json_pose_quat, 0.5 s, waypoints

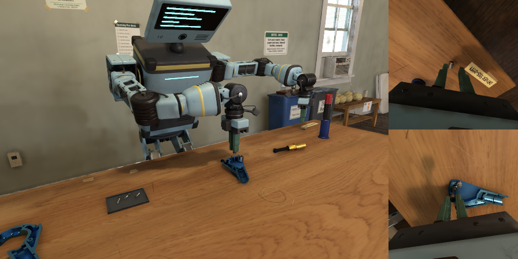R 490 53 822, 0 0 -100, 100 -6 0, 13. L 363 617 817, 0 1 -100, -49 87 1, 26. Base. Camera 1115 -438 1143, -85 44 -29, 47 88 -5
{"right": {"position": [0.490, 0.053, 0.822], "rotation": [0.001, -0.728, -0.686, -0.001], "gripper": 0.013}, "left": {"position": [0.363, 0.617, 0.817], "rotation": [0.001, -0.255, 0.967, 0.004], "gripper": 0.026}, "base": [0.000, 0.000, 0.000]}

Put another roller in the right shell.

{"right": {"position": [0.490, 0.052, 0.810], "rotation": [0.001, -0.731, -0.683, -0.001], "gripper": 0.000}}
